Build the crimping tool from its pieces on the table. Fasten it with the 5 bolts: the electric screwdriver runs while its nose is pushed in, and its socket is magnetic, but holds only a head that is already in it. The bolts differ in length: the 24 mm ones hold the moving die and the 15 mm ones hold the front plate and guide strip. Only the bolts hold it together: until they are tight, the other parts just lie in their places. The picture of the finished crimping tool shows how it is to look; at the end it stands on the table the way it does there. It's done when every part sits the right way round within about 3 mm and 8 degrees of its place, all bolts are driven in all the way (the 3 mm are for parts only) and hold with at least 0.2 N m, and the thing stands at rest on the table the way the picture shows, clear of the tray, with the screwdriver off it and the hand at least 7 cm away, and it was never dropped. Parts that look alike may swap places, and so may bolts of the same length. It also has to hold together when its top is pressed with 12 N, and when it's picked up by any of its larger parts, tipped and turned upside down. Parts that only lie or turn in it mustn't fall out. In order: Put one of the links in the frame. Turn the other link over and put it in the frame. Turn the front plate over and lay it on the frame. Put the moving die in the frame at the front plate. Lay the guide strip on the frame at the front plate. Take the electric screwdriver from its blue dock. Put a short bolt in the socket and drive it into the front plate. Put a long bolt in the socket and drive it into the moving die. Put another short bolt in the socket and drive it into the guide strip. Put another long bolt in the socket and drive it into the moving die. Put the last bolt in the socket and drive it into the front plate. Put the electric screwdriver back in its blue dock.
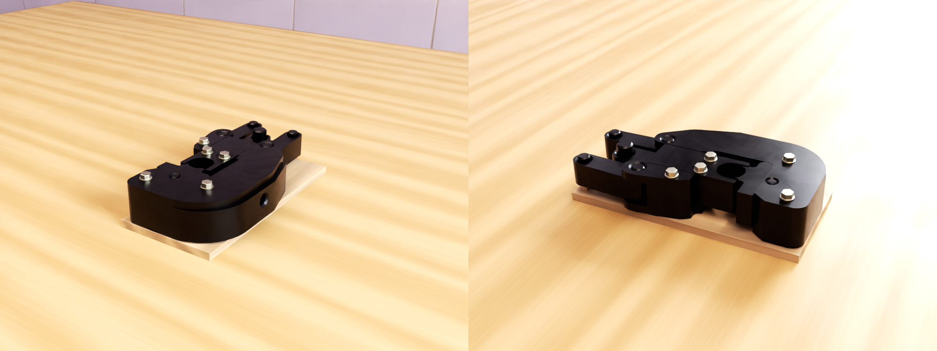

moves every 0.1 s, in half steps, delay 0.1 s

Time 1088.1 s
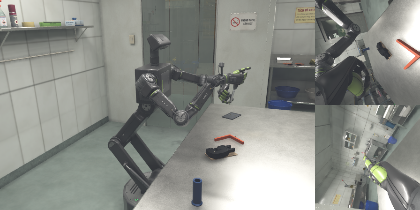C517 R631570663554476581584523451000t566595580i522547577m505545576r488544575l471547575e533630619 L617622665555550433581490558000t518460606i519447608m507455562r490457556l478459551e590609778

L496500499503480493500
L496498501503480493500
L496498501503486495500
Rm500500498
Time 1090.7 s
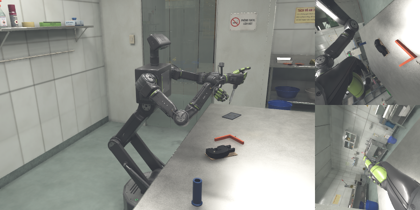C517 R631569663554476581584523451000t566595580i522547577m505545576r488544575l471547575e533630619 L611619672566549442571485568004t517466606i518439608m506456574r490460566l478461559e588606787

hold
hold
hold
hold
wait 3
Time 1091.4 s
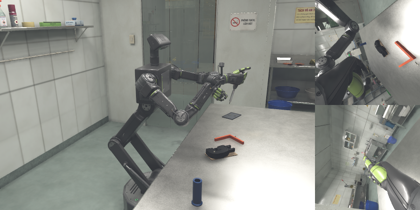C517 R631570663554476581584523451000t566595580i522547577m505545576r488544575l471547575e533630619 L610619672565549442572485568004t517466606i518439608m506456574r490460566l478461560e588606787

hold
hold
hold
hold
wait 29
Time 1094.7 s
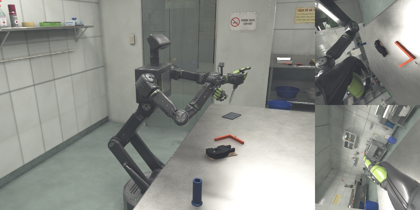C517 R631570663554476581584523451000t566595580i522547577m505545576r488544575l471547575e533630619 L610619672565549442572485568004t517466606i518439608m506456574r490460566l478461560e588606787

hold
hold
hold
hold
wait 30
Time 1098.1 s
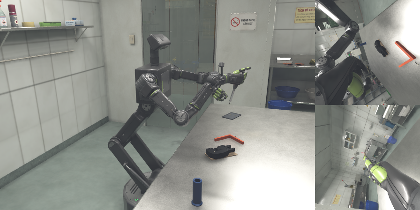C517 R631570663554476581584523451000t566595580i522547577m505545576r488544575l471547575e533630619 L610619672565549442572485568004t517466606i518439608m506456574r490460566l478461560e588606787

hold
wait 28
R493502489 L503498503498498502500
R488510472500498500500 L510500508498492509500
R482522449500496500500 L520502514499486515500
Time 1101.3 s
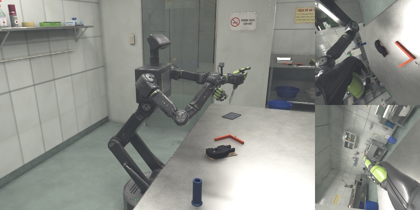C517 R631570663554476581584524451000t566595580i522547577m505545576r488544575l471547575e532630618 L611619673565549442571486569004t517466606i518439608m506456574r490460566l478461560e588606787

R476532430500496502500 L529504518498482521500e498494511
R470540421500496500500 L538504522497478525500
R464544420 L541504526498476527500
R458546423495498497500e425502447 L541506528498474529500
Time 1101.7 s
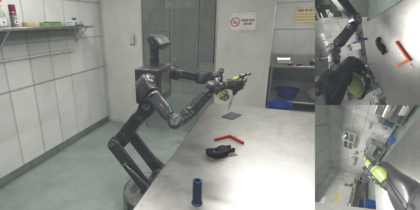C517 R625578647552476582585524454000t566595580i522547577m505545576r488544575l471547575e519633606 L618621678564559451561499579004t517466606i518439608m506456574r490460566l478461560e587606790

R453550428491500496500 L541506530496474530500
R449554438487504495500 L543506529496474528500
R447558446483506496500 L545506529498474527500
R444558453480508494500 L545504527498476527500
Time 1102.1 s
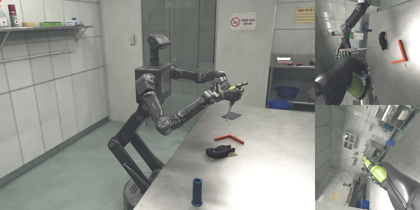C517 R615590632552480583585518450000t565595580i522547577m505545576r488544575l471547575e501635597 L628623684558572462544512589004t517466606i518439608m506456574r490460566l478461560e586605792

R443562455480510492500 L544502525498476527500
R441564456480510492500 L543504525498474527500
R442562453480508492500 L541506526498474529500
R451558462482506494500 L533518517498474529500
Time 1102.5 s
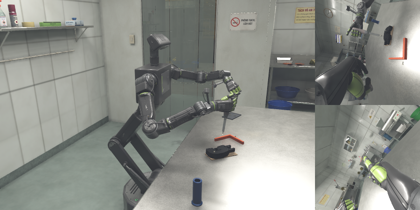C517 R603605621558490581582505442000t565595580i522547577m505545576r488544575l471547575e482637596 L637625690548583470523521595004t517466606i518439608m506456574r490460566l478461560e587605791

R465554473487506495500 L523530501500474527500
R480542486491504496500 L506548482504474526500
R493524495 L492560465506474525500
R498512502 L479570453506474525500
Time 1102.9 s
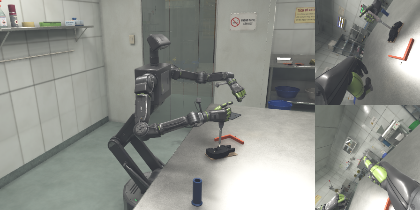C517 R597615616561494579579498439000t565595580i522547577m505545576r488544575l471547575e477642600 L640632690536591477502523597004t517466606i518439608m506456574r490460566l478461560e588606787

R501506504 L471576443508472525500
L468578439508472525500
L468578439508474525500
L469576443508474525500e503526432
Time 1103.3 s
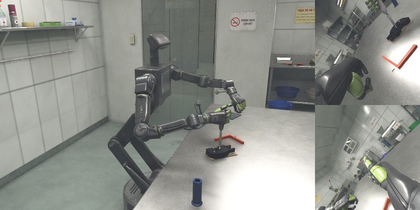C517 R598618616560494579579497439000t565595580i522547577m505545576r488544575l471547575e477644602 L635648678521597488479516596004t517466606i518439608m506456574r490460566l478461560e590612776

L471572445507474523500
L476560456506480519500
L481546469505486513500
L490526484502490508500
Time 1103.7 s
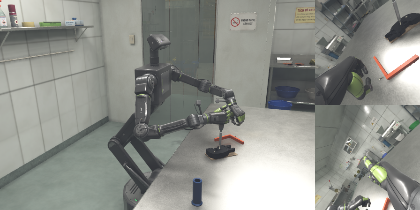C517 R598618616560494579579497439000t565595580i522547577m505545576r488544575l471547575e477644602 L628666666503600497459504591004t517466606i518439608m506456574r490460566l478461560e590618760

hold
hold
hold
L498498502
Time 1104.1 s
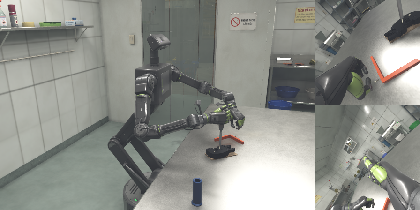C517 R598617616560494579579497439000t565595580i522547577m505545576r488544575l471547575e477644602 L627668664501600497456503590004t517466606i518439608m506456574r490460566l478461560e589619759

hold
hold
hold
hold
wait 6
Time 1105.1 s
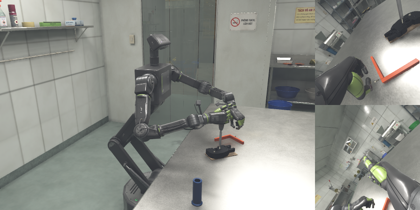C517 R598618616560494579579497439000t565595580i522547577m505545576r488544575l471547575e477644602 L627668664501600497456503590004t517466606i518439608m506456574r490460566l478461560e589619759

hold
hold
hold
hold
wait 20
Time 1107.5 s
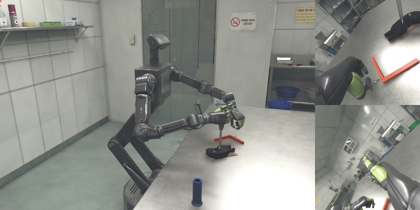C517 R598618616560494579579497439000t565595580i522547577m505545576r488544575l471547575e477644602 L627668664501600497456503590004t517466606i518439608m506456574r490460566l478461560e589619759

hold
R501494506496500501500
R505490513492500502500
R505490515
R502498510496500501500
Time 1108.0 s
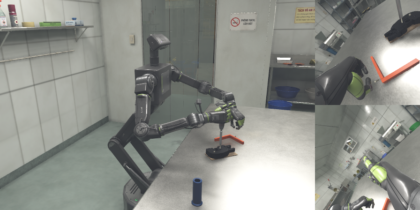C517 R599617618560497580580496440000t565595580i522547577m505545576r488544575l471547575e477642600 L627668664501600497456503590004t517466606i518439608m506456574r490460566l478461560e589619759

R499502504
R497502503
R496500501
R496500501
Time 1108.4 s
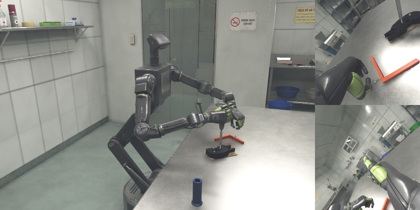C517 R598618618560497580580496440000t565595580i522547577m505545576r488544575l471547575e477642601 L627668664501600497456503590004t517466606i518439608m506456574r490460566l478461560e589619759

R496500501
R496500501
R494500499
hold
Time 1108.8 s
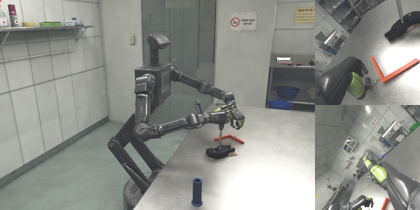C517 R598618617560497580579496439000t565595580i522547577m505545576r488544575l471547575e476643601 L627668664501600497456503590004t517466606i518439608m506456574r490460566l478461560e589619759

R494498501
R496500499
R496500499
R496500499
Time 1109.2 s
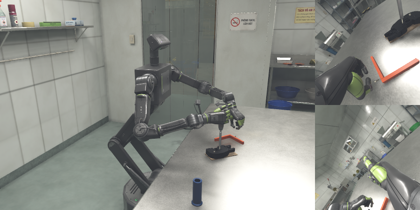C517 R597618617560497580580495440000t565595580i522547576m505545576r488544575l471547575e476643601 L627668664501600497456503590004t517466606i518439608m506456574r490460566l478461560e589619759

R496500501
R501500504
R503502505
R503502505
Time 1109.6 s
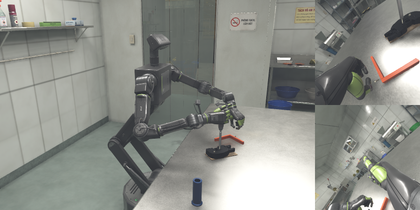C517 R597618617560497580580495440000t565595580i522547576m505545576r488544575l471547575e476643601 L627668664501600497456503590004t517466606i518439608m506456574r490460566l478461560e589619759

R503500505
R501500504
hold
hold
hold
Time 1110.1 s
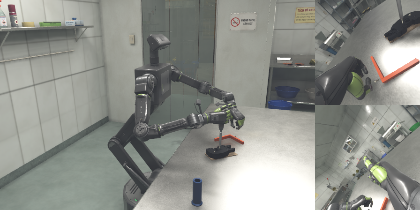C517 R598619618560498580580495440000t565595580i522547576m505545576r488544575l471547575e477643601 L627668664501600497456503590004t517466606i518439608m506456574r490460566l478461560e589619759

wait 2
R500494502
R500490502
R500488502
R501486504
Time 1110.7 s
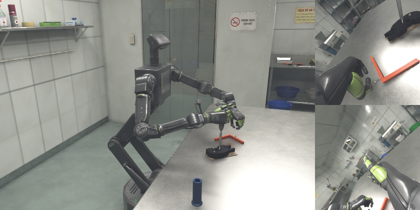C517 R598618617560497580580496440000t565595580i522547576m505545576r488544575l471547575e477642600 L628668664501600497456503590004t517466606i518439608m506456574r490460566l478461560e589619759

R501488506
R501490506
R499494506
hold
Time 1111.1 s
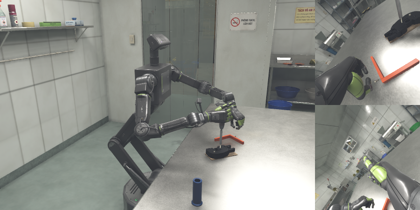C517 R599617618560497580580496440000t565595580i522547576m505545576r488544575l471547575e478642600 L627668664501600497456503590004t517466606i518439608m506456574r490460566l478461560e589619759

R498496502
hold
hold
hold
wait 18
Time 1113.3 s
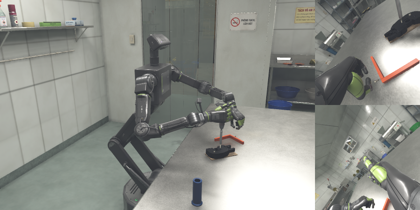C517 R599616618560497580580496440000t565595580i522547576m505545576r488544575l471547575e478642600 L627668664501600497456503590004t517466606i518439608m506456574r490460566l478461560e589619759

hold
hold
hold
hold
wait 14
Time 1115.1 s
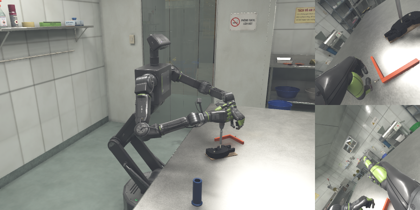C517 R599616618560497580580496440000t565595580i522547576m505545576r488544575l471547575e478642600 L627668664501600497456503590004t517466606i518439608m506456574r490460566l478461560e589619759

hold
hold
hold
hold
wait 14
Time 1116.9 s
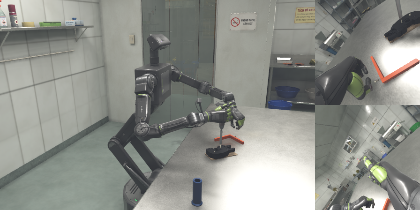C517 R599616618560497580580496440000t565595580i522547576m505545576r488544575l471547575e478642600 L627668664501600497456503590004t517466606i518439608m506456574r490460566l478461560e589619759

hold
hold
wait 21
R497500503
R496504501498500498500
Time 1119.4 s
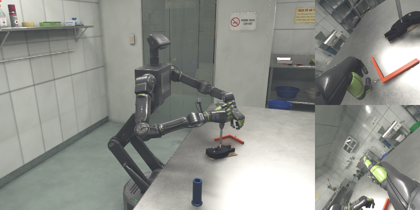C517 R599617618560497580580496440000t565595580i522547576m505545576r488544575l471547575e477642600 L627668664501600497456503590004t517466606i518439608m506456574r490460566l478461560e589619759

R496504501
R496502501
R496500501
R496500501
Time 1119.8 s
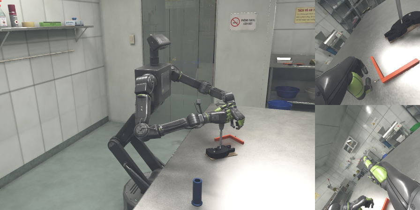C517 R598618618560497580579495440000t565595580i522547576m505545576r488544575l471547575e477643601 L627668664501600497456503590004t517466606i518439608m506456574r490460566l478461560e589619759

R496500501
hold
R496498501
R496498501
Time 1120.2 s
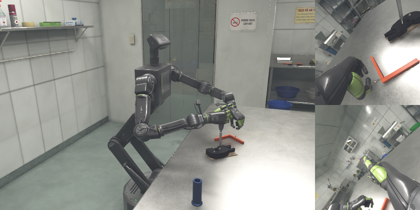C517 R598618617560497580579495440000t565595580i522547576m505545576r488544575l471547575e476643602 L627668664501600497456503590004t517466606i518439608m506456574r490460566l478461560e589619759

R496498499
R496498499
R496498499
R496498501
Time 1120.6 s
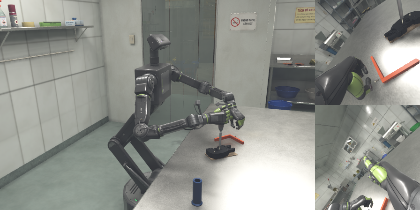C517 R597619617560497580579495440000t565595580i522547576m505545576r488544575l471547575e476644602 L627668664501600497456503590004t517466606i518439608m506456574r490460566l478461560e589619759

hold
R501498506
R504498507
R504496507
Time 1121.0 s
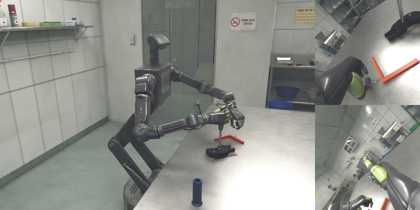C517 R597619617560497580580495440000t565595580i522547576m505545576r488544575l471547575e476644602 L627668664501600497456503590004t517466606i518439608m506456574r490460566l478461560e589619759

hold
R500496502
hold
hold
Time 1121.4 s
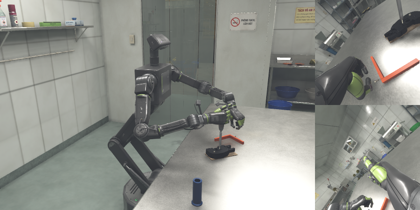C517 R598619617560497580580495440000t565595580i522547576m505545576r488544575l471547575e477644602 L627668664501600497456503590004t517466606i518439608m506456574r490460566l478461560e589619759

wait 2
R499498504m500500499r500500499
R499502504m500500498
R499506504i500500497r500500498l500499498
R501508504
R501506504i500499497m500500496r500500496
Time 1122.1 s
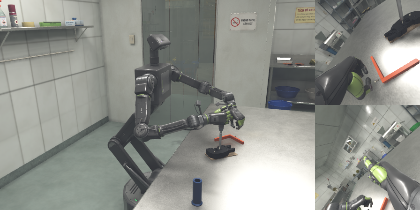C517 R598620617560497580579495440000t565595580i522547576m505545576r488544575l471547575e477644602 L627668664501600497456503590004t517466606i518439608m506456574r490460566l478461560e589619759

R501502504
Rm500500496
R503496503i500499497m500500496
hold
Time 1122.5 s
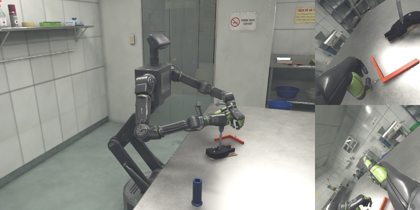C517 R598621618560497580580495440000t565595580i522546576m505545575r489543574l471547574e477645603 L627668664501600497456503590004t517466606i518439608m506456574r490460566l478461560e589619759

R498496502r500500496
R494496501i500499497m500500496
hold
R497496503
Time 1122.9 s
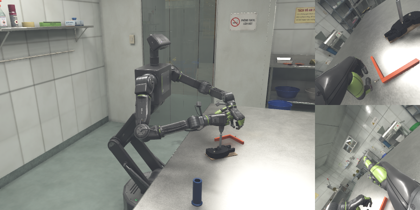C517 R598621618560497580579495440000t565595580i522546575m505544575r489543574l471546574e477645603 L627668664501600497456503590004t517466606i518439608m506456574r490460566l478461560e589619759

Ri500499496
Rm500500496
hold
Rr500500496l500499499
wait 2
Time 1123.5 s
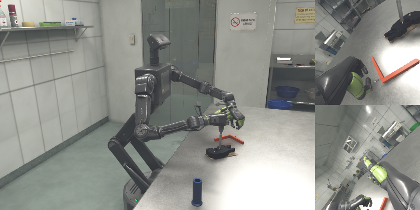C517 R598621618560497580579495440000t565595580i522545575m505544574r489542573l471546574e477645603 L627668664501600497456503590004t517466606i518439608m506456574r490460566l478461560e589619759

Rl500499498
Rm500500496
hold
hold
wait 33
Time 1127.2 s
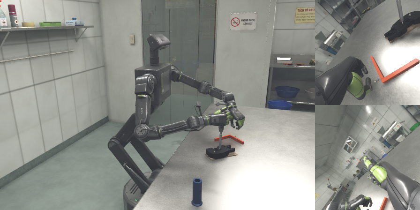C517 R598621618560497580580495440000t565595580i522545575m505544574r489542573l471545574e477645604 L627668664501600497456503590004t517466606i518439608m506456574r490460566l478461560e589619759

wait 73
R498500502
R498506502
R498510502
R498510502
R498514502
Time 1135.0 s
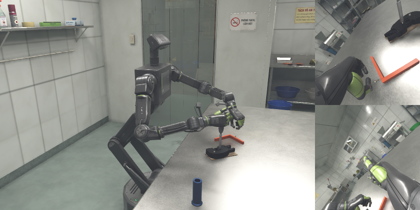C517 R598622618560497580579494440000t565595580i522545575m505544574r489542573l471545574e477646605 L627668664501600497456503590004t517466606i518439608m506456574r490460566l478461560e589619759

R498514502
hold
hold
hold
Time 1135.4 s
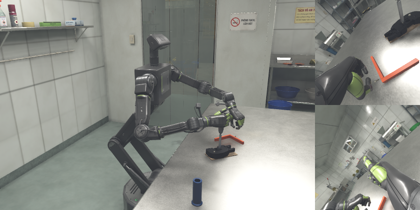C517 R598623618560497580579494440000t566594580i522545575m505544574r489542573l471545574e477646605 L627668664501600497456503590004t517466606i518439608m506456574r490460566l478461560e589619759

R498512502m500500496
Rr500500496
hold
hold
